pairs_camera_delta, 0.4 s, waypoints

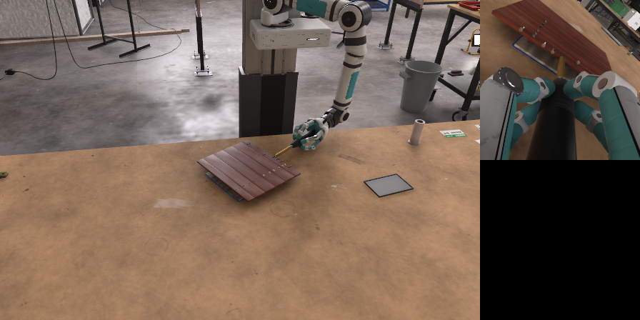R 244 -79 1554, -76 50 -42, -56 -18 81, 26, tips 0 -22 145, 19 -6 144, 11 16 145, -13 17 145, -23 -7 145. Base. Camera 864, 0 -83 -56

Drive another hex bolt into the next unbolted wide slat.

position x=-4 y=+2 z=-3 rotation rx=+0.0 ry=+0.0 rz=+0.0 grip=-14 thumb thumb_x=-2 thumb_y=+23 thumb_z=-14 index index_x=-18 index_y=+2 index_z=-10 middle middle_x=-16 middle_y=-17 middle_z=-14 ring ring_x=+17 ring_y=-27 ring_z=-22 little little_x=+35 little_y=+6 little_z=-26 | base forward=+0 left=+0 turn_left=+0.0
